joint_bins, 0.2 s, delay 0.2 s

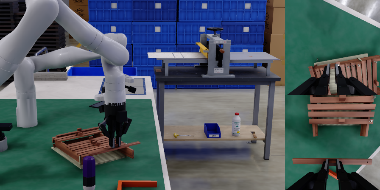R joints -16 39 -41 97 30 56 89, 516 -251 130, -1 0 -100, 82 57 -1, 17. L joints -4 77 -98 85 -103 -99 74, 502 68 135, 0 1 -100, 40 -92 -1, 11. Camera 585 -1731 669, 2 97 -24, 100 -2 0

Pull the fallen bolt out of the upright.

127 128 128 128 128 128 129 33 133 132 124 132 131 125 159 33
